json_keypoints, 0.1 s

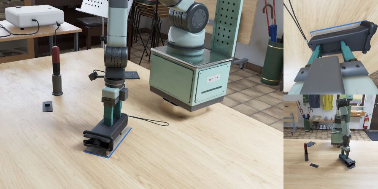R 385 24 830, 1 -2 -100, 85 53 0, 65. Camera 1019 914 1405, -59 -70 -40, -78 63 6
{"arm": {"points": [382.9, 26.1, 950.1, 348.5, 1.8, 830.0, 420.7, 46.7, 830.3]}}

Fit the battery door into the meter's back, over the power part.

{"arm": {"points": [382.8, 26.2, 951.0, 344.3, -0.8, 830.9, 424.9, 49.4, 831.3]}}
